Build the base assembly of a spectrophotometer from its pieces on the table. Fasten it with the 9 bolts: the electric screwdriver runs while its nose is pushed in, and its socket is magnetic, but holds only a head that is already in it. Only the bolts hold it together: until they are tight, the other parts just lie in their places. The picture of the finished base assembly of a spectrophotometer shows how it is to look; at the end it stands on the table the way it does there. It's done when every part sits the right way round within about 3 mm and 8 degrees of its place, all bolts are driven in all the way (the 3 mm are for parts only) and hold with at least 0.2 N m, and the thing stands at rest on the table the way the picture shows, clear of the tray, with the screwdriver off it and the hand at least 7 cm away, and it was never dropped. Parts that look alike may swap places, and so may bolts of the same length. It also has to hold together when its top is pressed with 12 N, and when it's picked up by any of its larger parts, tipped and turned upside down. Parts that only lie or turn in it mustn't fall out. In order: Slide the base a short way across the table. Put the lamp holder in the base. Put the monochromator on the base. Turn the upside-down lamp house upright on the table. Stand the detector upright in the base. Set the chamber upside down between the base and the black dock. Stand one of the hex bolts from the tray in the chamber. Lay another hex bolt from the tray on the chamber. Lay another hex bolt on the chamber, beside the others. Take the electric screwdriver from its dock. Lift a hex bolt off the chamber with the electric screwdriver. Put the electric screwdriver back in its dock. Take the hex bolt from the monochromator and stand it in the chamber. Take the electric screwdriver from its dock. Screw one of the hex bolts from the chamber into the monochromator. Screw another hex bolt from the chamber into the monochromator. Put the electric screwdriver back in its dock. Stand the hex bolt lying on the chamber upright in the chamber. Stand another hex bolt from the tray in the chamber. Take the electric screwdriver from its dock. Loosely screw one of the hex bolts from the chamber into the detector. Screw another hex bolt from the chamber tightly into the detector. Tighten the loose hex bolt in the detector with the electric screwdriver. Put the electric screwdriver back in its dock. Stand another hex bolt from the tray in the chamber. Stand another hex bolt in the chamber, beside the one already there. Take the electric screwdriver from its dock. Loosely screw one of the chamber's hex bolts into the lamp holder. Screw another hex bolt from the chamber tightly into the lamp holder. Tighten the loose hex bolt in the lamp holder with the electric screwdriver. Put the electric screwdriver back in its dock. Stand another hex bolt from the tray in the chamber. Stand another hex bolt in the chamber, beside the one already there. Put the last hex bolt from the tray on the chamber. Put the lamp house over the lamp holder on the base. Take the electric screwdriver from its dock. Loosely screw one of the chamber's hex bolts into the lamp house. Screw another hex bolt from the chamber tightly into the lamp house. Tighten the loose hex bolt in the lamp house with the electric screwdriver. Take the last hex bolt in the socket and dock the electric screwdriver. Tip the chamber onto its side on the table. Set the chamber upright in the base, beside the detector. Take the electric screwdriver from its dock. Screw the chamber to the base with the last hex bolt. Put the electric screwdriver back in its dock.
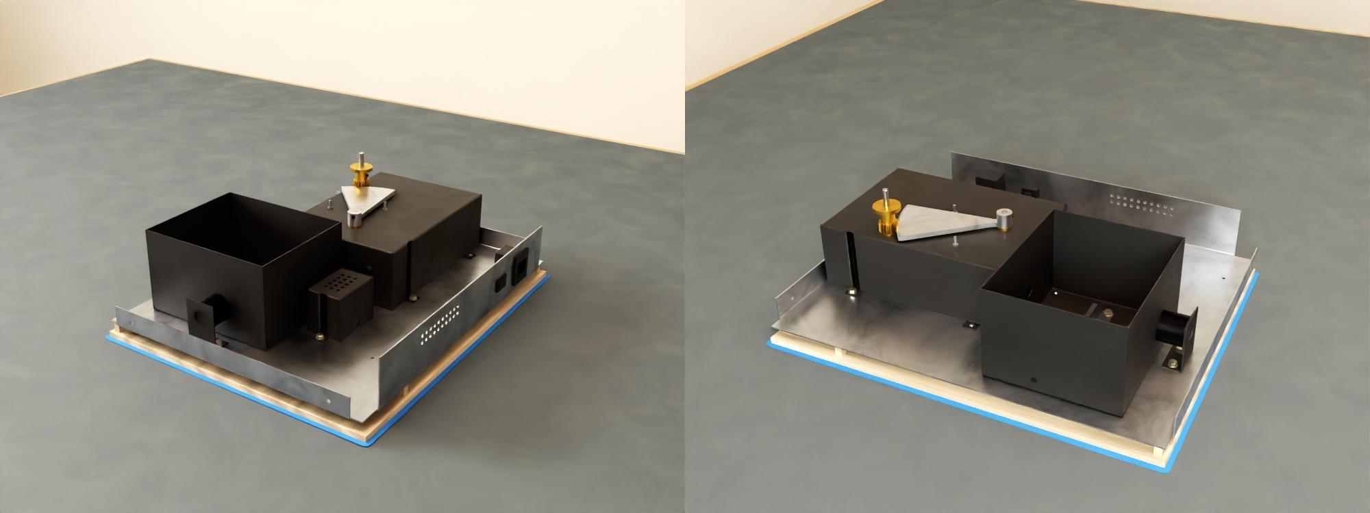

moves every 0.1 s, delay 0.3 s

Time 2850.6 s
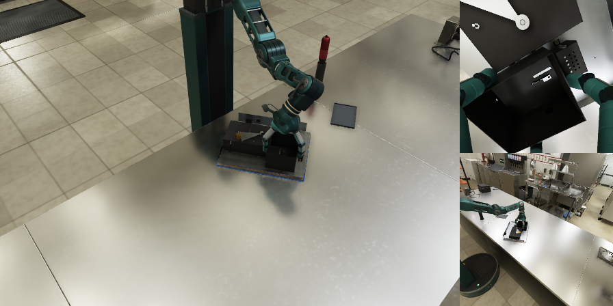C544 R547716484504600507596495526112t500432652i547527652m439535652e537661546

Rm503498500
Rm504498500
Rt500497500i504502500m501500500
Rt500491500i508505500m494503500
Rm495503500
